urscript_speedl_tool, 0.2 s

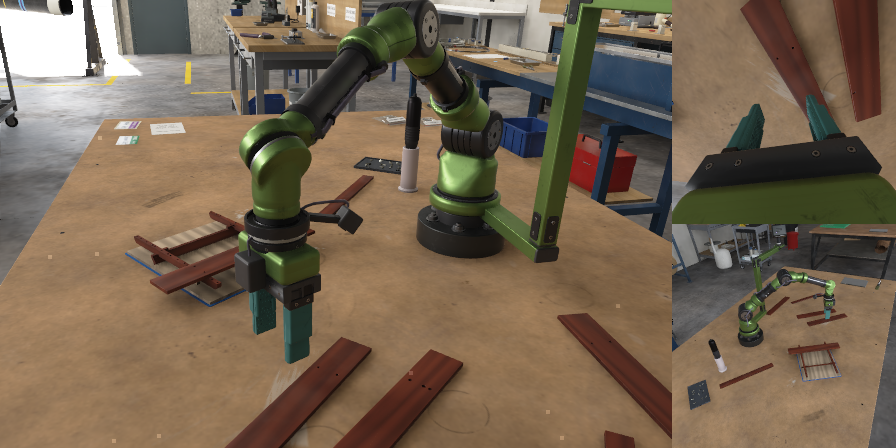R -58 381 550, 0 100 0, 61 0 -79, 60. Camera 459, 1 40 92, 100 -2 0

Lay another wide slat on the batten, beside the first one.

speedl(in_tool([-0.048, 0.151, 0.061, 0.01, 0.01, -1.25]), a=5)
rq_move(82)
